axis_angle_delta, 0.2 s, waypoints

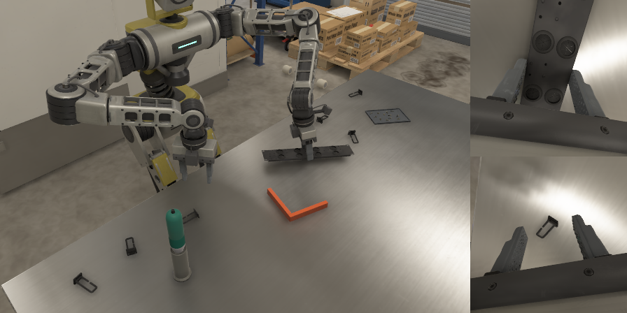R 413 -233 878, -1 0 -100, 80 60 0, 60. L 497 178 794, 13 16 -98, 79 -61 1, 56. Base. Camera 1062 -726 1590, -56 55 -62, 70 71 0

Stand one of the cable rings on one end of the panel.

right position: 0.7 -1.3 -2.7; rotation: -0.01 -0.01 -1.00 20.4; gripper: 5.4
left position: -4.7 -0.7 -0.3; rotation: 0.03 0.03 1.00 10.7; gripper: 4.6
base: 0.0 0.0 0.0
